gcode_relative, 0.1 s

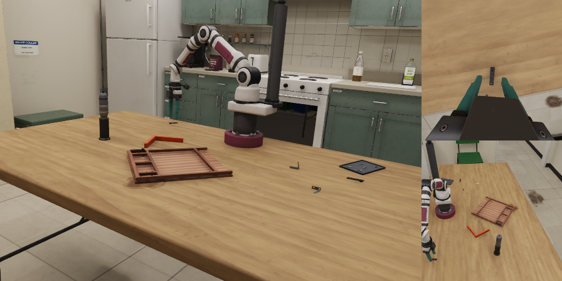R -81 -462 42, 4 -1 -100, -31 -95 0, 46. Camera 1334 662 406, -82 -51 -26, -54 84 5

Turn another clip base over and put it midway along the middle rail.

G91 G1 X-4.6 Y1.4 Z-3.0 A-1.5 B-4.8 C0.8 S32.6
